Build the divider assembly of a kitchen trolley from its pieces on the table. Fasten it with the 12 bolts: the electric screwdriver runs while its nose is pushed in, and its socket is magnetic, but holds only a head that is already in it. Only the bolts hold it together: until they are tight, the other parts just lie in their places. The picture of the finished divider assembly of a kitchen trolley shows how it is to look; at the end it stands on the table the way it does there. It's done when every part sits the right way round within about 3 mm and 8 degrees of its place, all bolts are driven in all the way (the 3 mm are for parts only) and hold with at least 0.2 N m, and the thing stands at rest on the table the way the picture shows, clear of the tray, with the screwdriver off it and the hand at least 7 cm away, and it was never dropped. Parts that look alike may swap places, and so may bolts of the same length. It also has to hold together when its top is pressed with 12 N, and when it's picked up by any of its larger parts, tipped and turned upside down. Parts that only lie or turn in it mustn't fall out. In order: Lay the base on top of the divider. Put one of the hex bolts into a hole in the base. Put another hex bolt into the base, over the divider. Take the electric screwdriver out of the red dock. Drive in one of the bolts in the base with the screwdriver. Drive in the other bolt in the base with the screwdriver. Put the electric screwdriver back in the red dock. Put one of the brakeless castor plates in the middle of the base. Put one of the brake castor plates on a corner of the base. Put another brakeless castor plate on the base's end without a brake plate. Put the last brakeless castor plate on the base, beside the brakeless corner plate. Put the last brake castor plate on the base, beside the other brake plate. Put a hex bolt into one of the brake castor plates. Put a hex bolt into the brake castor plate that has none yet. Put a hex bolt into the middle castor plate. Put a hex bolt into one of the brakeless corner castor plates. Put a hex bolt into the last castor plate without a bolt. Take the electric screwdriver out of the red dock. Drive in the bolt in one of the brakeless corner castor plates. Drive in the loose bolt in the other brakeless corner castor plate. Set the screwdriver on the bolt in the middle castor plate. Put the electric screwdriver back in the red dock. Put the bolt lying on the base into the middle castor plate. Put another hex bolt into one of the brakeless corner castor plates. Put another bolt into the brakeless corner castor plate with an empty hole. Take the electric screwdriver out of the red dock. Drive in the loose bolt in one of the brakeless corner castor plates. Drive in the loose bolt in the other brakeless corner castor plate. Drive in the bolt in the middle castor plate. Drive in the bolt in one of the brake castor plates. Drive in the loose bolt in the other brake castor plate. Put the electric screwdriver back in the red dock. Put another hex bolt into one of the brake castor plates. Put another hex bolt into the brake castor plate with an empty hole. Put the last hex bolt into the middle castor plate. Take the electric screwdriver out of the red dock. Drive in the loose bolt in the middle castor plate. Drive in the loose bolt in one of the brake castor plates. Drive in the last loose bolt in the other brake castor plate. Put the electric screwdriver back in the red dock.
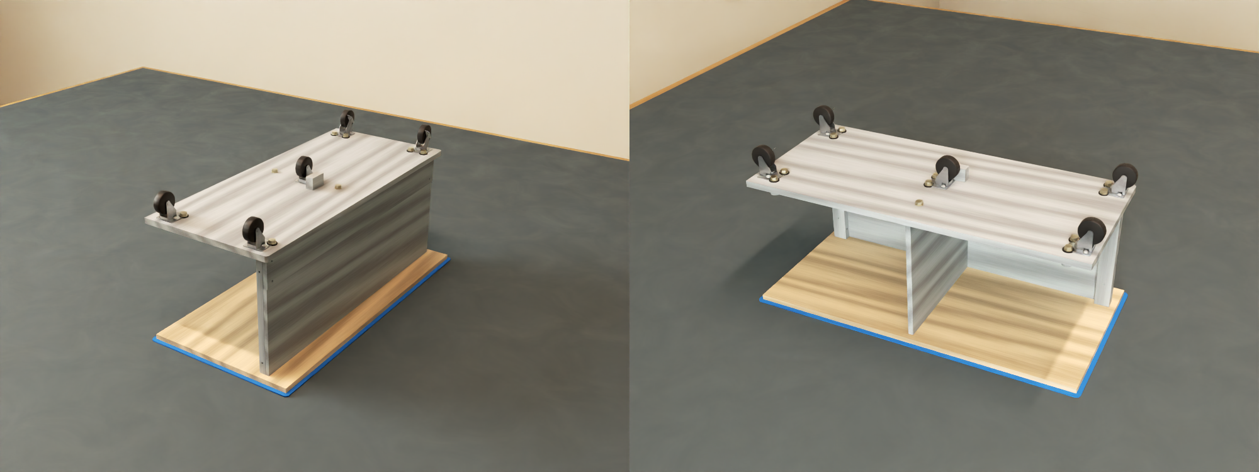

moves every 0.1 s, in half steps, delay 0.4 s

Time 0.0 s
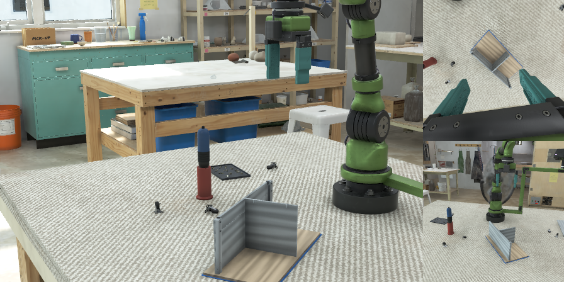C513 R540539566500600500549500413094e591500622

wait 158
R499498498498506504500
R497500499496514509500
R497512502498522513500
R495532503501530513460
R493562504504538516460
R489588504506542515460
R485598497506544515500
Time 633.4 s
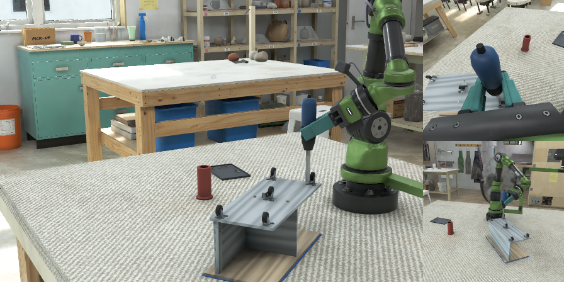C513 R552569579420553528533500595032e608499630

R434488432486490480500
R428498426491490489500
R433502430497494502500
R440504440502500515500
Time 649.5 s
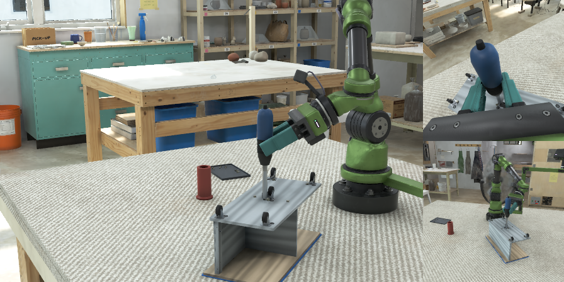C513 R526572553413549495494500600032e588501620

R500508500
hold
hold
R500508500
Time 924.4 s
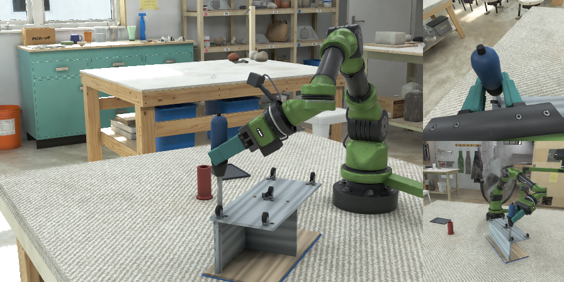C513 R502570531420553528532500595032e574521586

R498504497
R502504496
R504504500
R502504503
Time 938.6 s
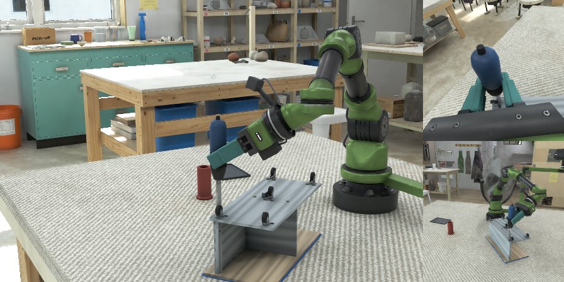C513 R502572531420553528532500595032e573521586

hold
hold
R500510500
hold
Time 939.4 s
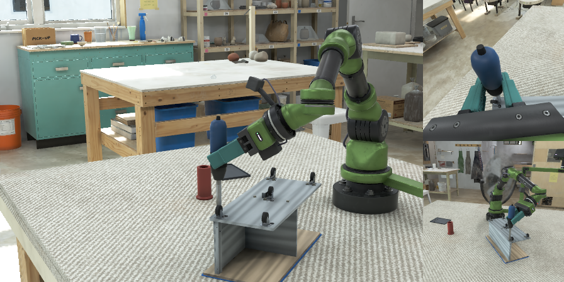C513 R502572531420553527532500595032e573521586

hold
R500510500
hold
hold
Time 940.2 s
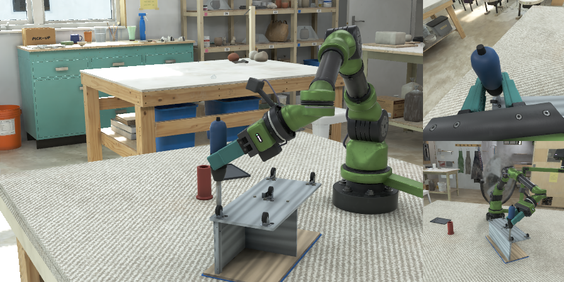C513 R502572531420553528532500595032e573521586

R500510500
hold
hold
hold
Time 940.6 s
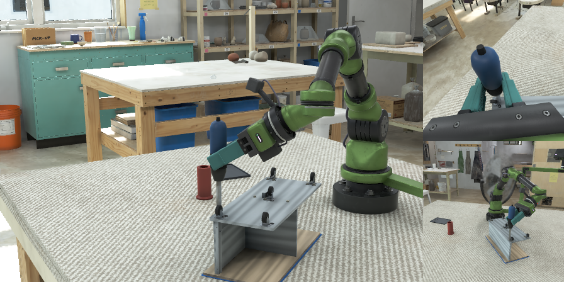C513 R502572531420553528532500595032e573521586

hold
hold
hold
hold
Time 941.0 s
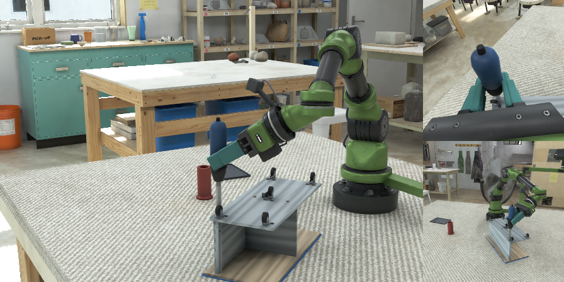C513 R502572531420553528532500595032e573521586

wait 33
R500504500
R500498500
R500492500
R500486500
R500474500
R501462502
R500460512498500501500
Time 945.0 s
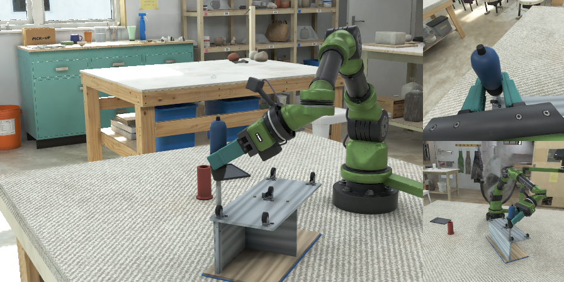C513 R502572531420553528532500595032e573521586

R498458524494500501500
R495452547492500502500
R489450566490502503500
R481464584492506502500
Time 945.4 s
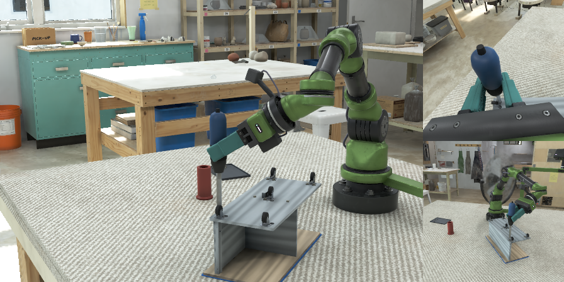C513 R502567531420553528533500595032e574520587

R477482596496510500500
R472500601497514499500
R472512601499516498500
R474518604502516499500
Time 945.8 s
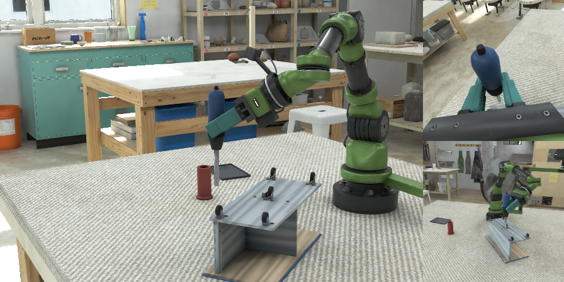C513 R500557541419553525533506594032e577512597

R479518604503518501500
R483518604502522499500
R487516606503522498500
R491510609503522498500
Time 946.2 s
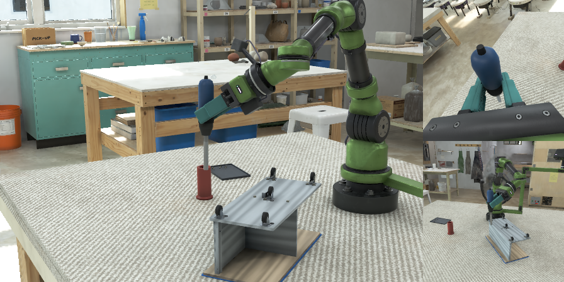C513 R495557563422555531542508591032e580506609

R495504609502524499500
R498502609502526499500
R500502608503526498500
R502504609503526498500
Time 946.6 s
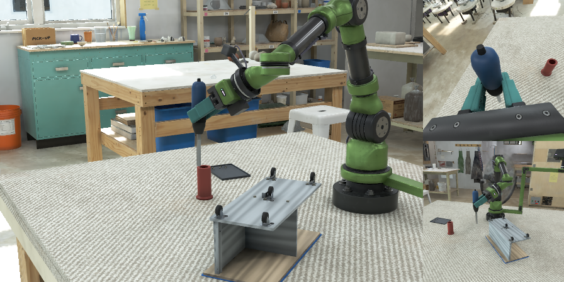C513 R491561587428554543555506583032e582503616

R506506607502528499500
R506508607502530499500
R507512604503530498500
R506522596503528498500
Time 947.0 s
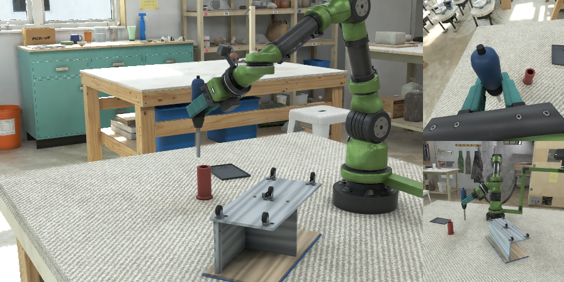C513 R491562611438555557570504572032e584502621

R504530583503526498500
R504534564503522498500
R503536546502518499500
R502532529502514499500
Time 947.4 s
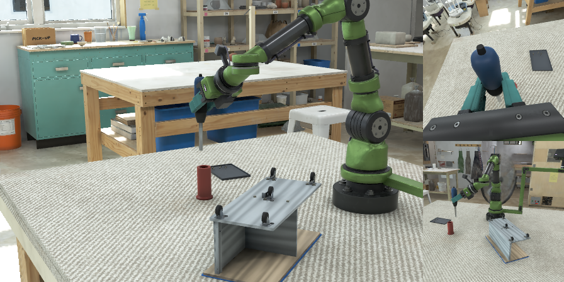C513 R492564635453554570584502555032e584501624

R502524515502510499500e478508501
R500512507
R499504503
hold
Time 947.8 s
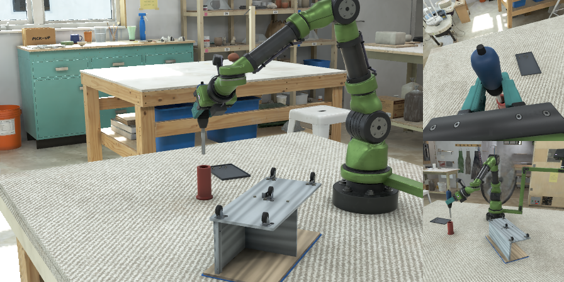C513 R493572650466554578592500539032e578503624

hold
hold
hold
hold
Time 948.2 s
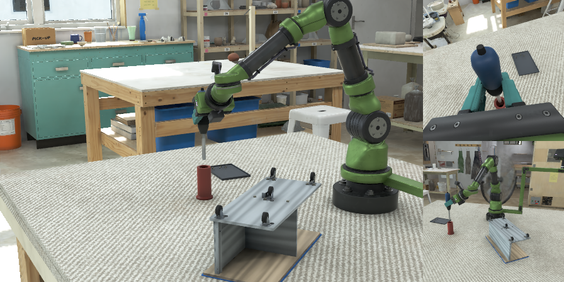C513 R493576652470553579594500535032e574504624

R499500498
R499514498
R502528499
R502542499
R502550499
R500552500
R500552500
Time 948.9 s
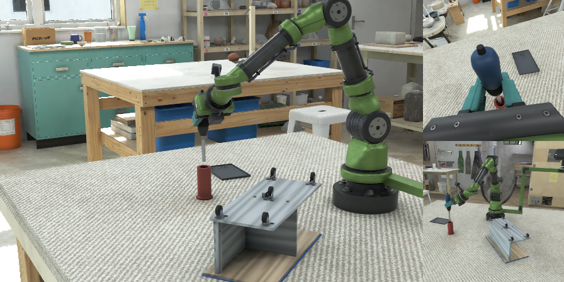C513 R493578652470553579594500535032e574505624

R500550500
R500544500
R500536500
R500530500
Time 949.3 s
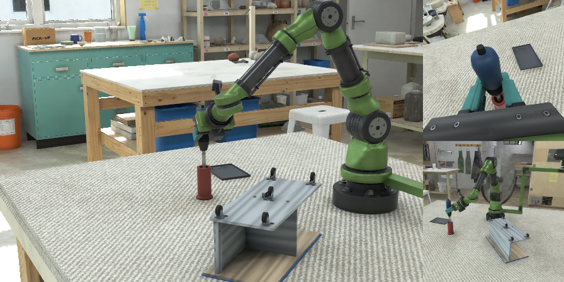C513 R493589652470553579594500535032e568507622

R500520500
R500512500
R502508499
R502504499
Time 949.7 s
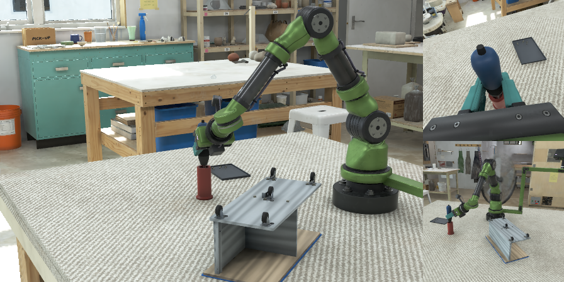C513 R493598652470553579594500535032e562511620

hold
R500500500
hold
hold
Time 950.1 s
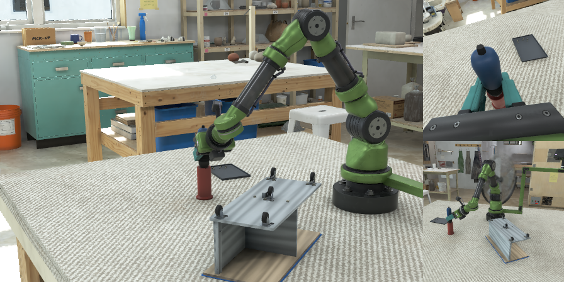C513 R493601652470553579594500535032e560512619

R500498500500500500526
R500500500
hold
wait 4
R502500496
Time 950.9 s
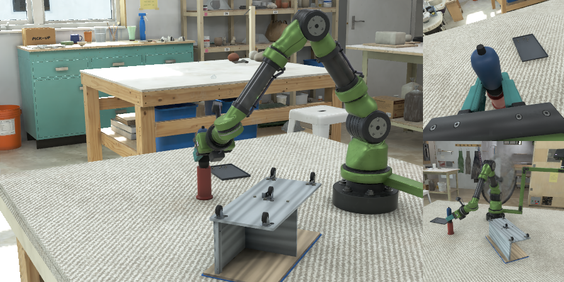C513 R493601652470553579593500536036e560512619

R505500488
R509498476
R513494467
R517490458
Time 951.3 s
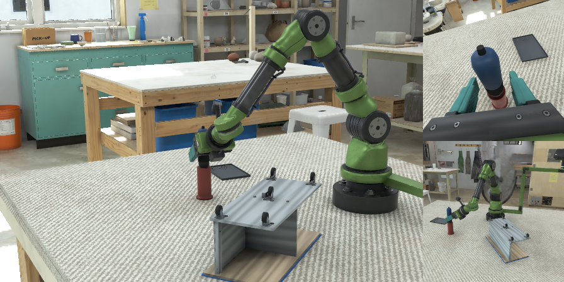C513 R493601652470553579593500535058e560512619

R519488452
R514490464
R505494485
hold
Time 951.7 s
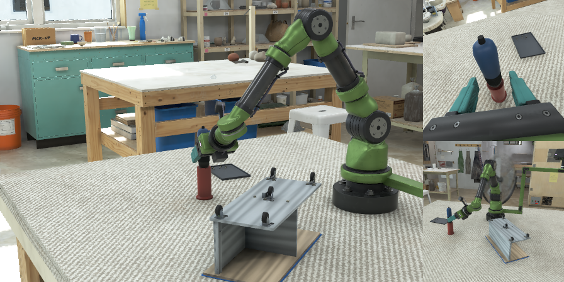C513 R496600646470553579593500536058e561512617

hold
hold
hold
hold
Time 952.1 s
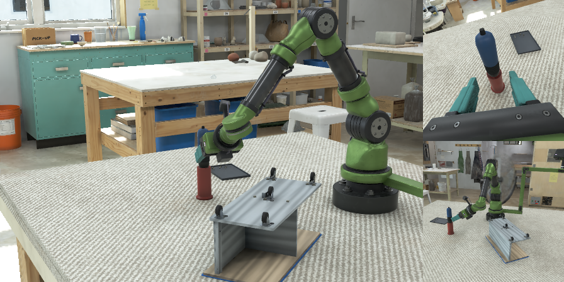C513 R498599640470553579593500536058e564511615

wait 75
R509494500498502501500
R522486501496508500500
R542476506493518500500
R562466508488526500460
R579462513485538502460
R593462521480552502460
R594470523477560504460
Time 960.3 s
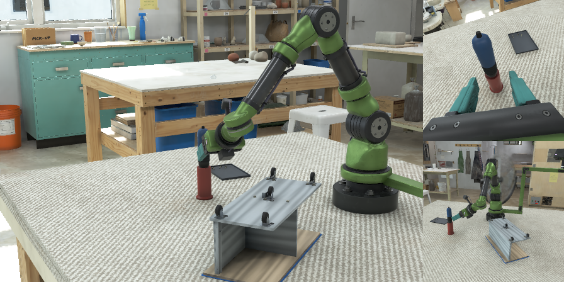C513 R500597640472554579594500533058e566510616

R587480524478566506473
R574492525481568506500
R562500524482568508500
R552506526483568510500
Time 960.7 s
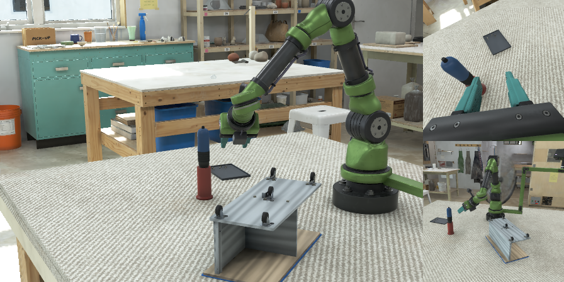C513 R517589643494563577600504505039e576504622

R541512527484568509500
R530516529485568511500
R521520529486568512500
R513522532486566515500
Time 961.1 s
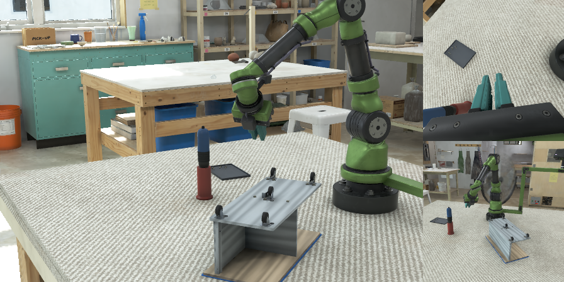C513 R534587648525575561589507456012e583501627

R505524534487566517500
R497524539487566517500
R488524544488564519500
R478522550491564521500
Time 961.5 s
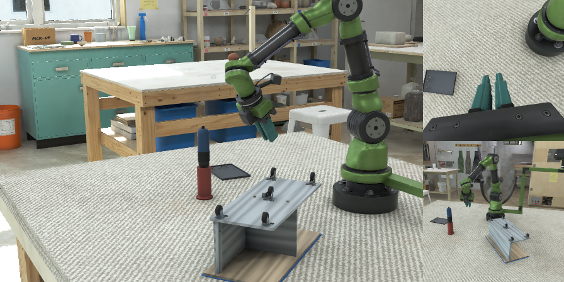C513 R541590654543584533554505416012e582501631

R469522555495564524500
R458524563497564527500
R449526573500564528500
R443528578506560527500
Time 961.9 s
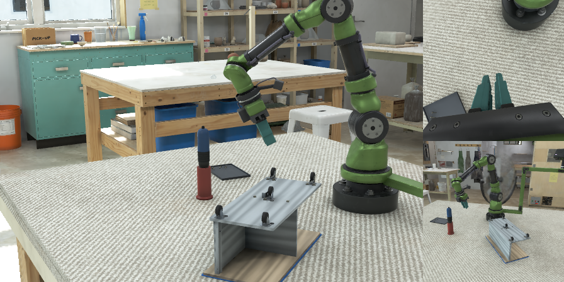C513 R540596663540592502506500400012e578502635

R438532581510556526500
R437534582517550525500
R437536582520546523500
R436540581523542519500
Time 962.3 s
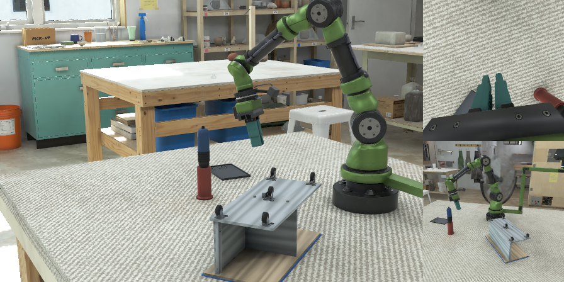C513 R531601677518597485458494409012e571505641

R437544580527540515500
R441544575530536513500
R446544567529532511500
R455540558526526508500
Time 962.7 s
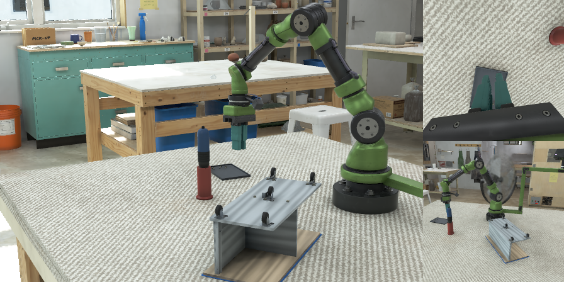C513 R518608695495600493427492432012e562511647

R462534550523520503500
R471526537520514502500
R477520525515510503500
R486512512508506502500
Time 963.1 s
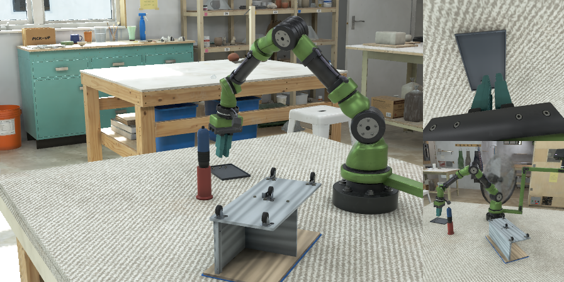C513 R506618712488598516411496454012e550520649

R493504504
R498500501502500499500
hold
hold
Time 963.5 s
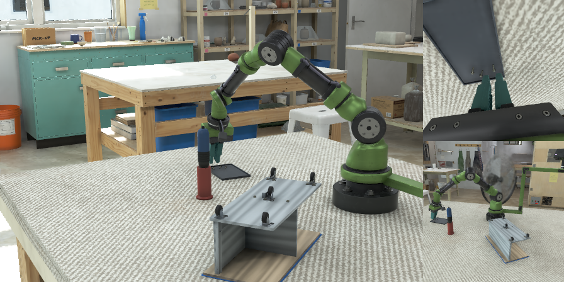C513 R499624721488594531406499466012e542529648

hold
hold
hold
hold
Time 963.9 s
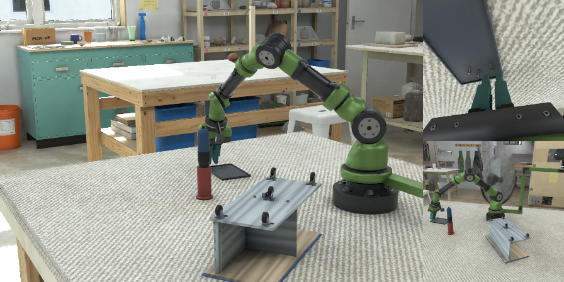C513 R498625722489594532406500467012e541530648

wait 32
R500502500500500500503
R502508499
R502514499500502500500
R501512497
R499508498500500500503
R501506502500500500496
R504504502
hold
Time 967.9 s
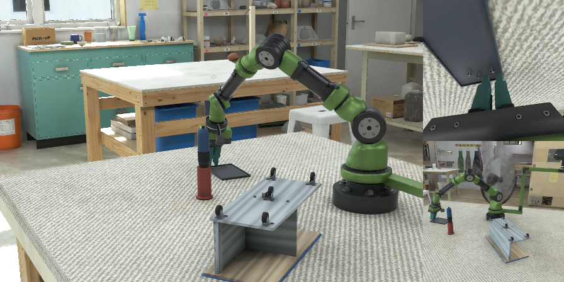C513 R499626722489594532405500467012e540530648

R503500501500500500506
hold
hold
R500504500
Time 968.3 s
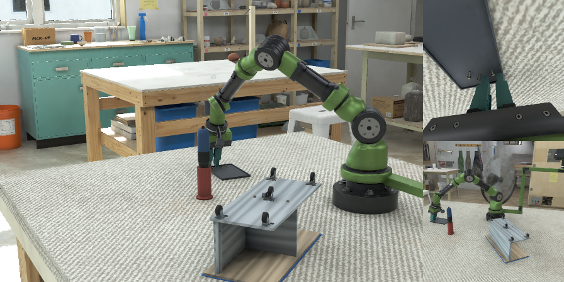C513 R499628722489594533405500468015e540531648

R500506500
hold
R499502498
R499502498500500500489
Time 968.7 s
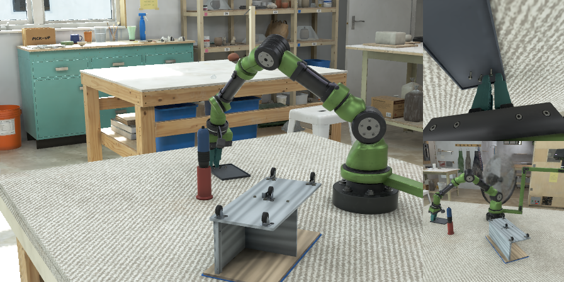C513 R499628722489594533405500468011e540531648

R500502500
hold
hold
hold
hold
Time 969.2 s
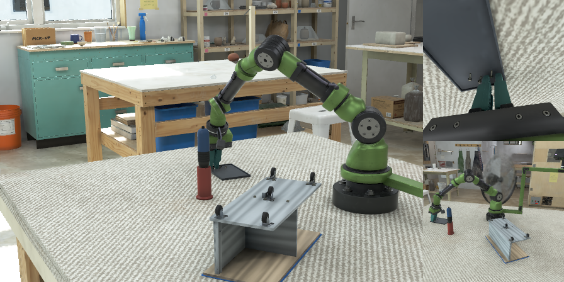C513 R499629722489594533405500468011e540531649

hold
hold
hold
hold
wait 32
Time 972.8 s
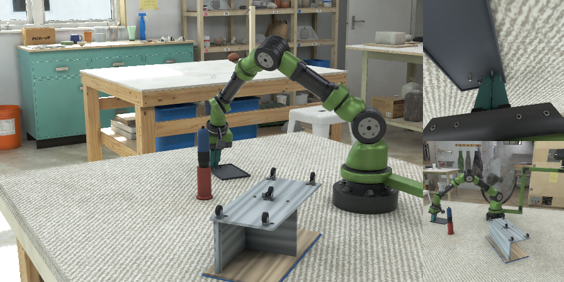C513 R499629722489594532405500468006e540531649

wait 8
R500500500
R500498500
R500492500
R498486501
R494482494499498503500
R485472481495494507500
R474460467491492512500
R463448452487490514500
R458440439486486515500
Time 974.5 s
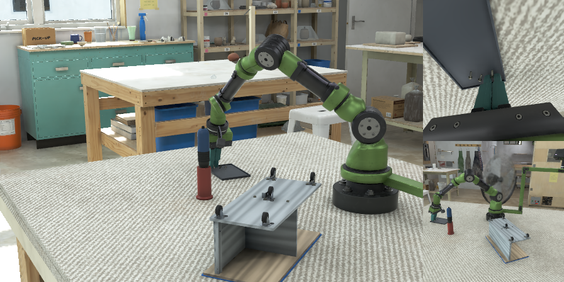C513 R499627722489594532405500468006e540531648

R456434431484484516500
R457434425485486513500
R460440422485486511500
R461444416486484508500
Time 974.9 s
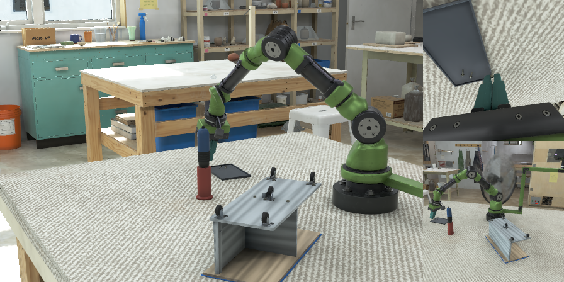C513 R494619715480594526408490463006e546524647

R466446413486484503500
R472450410487486501500
R476456405489488497500
R479462404493488495500
